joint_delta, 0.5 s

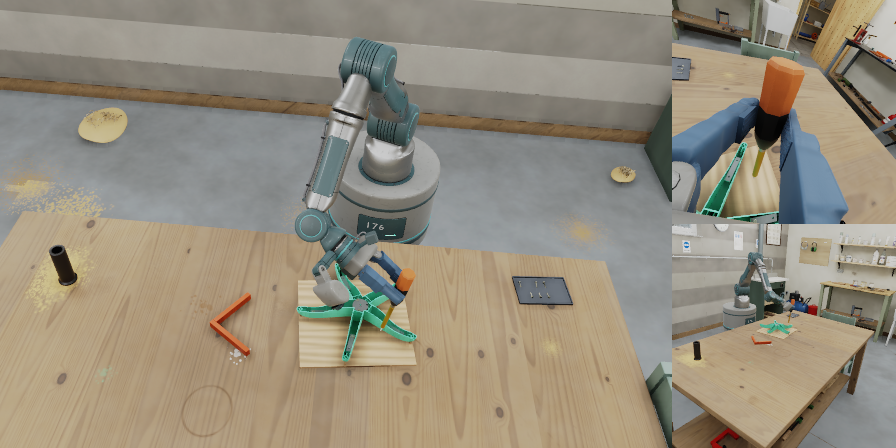R joints 21 35 106 79 68 40, 635 15 224, 41 82 -40, 90 -43 5, 31. Torso joints 110. Base. Camera 1503 -129 1283, -71 -1 -70, -6 100 6

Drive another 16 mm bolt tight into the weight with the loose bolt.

R581557480595539475491 B500500500
